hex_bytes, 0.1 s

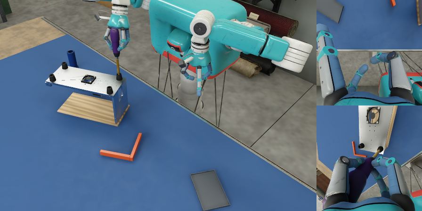R -157 598 1015, -11 92 -38, 84 29 46, 23, tips 0 -22 120, 16 0 118, 0 14 118, -20 0 120. L 140 631 853, 0 100 0, -100 0 1, 13, tips 0 13 112, 96 0 109, 0 -13 111, -96 0 109. Base. Camera 910, 0 66 75, 100 -1 0

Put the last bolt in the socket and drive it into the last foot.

80D7FE81B800800800EF2800800800800800800800800800800800800800800800800800800E50800800800800800800800800800800800800800800800
